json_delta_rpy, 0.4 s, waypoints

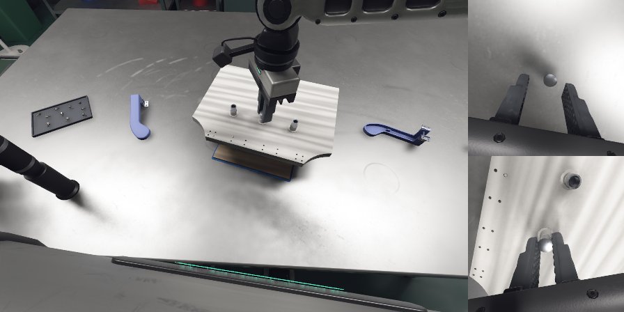R 429 -11 871, 0 -1 -100, 91 41 0, 16. L 226 629 796, 0 0 -100, 71 -70 0, 40. Base. Head 8 58. Camera 108 10 1200, 52 7 -85, 14 -99 0

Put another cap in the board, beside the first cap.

{"right": {"position": {"x": 0.0, "y": 0.0, "z": -2.0}, "grip": 0.09}, "left": {"position": {"x": 3.7, "y": -4.0, "z": -8.3}}, "base": {"forward": -0.1, "left": 0.0, "turn_left": 0.0}}
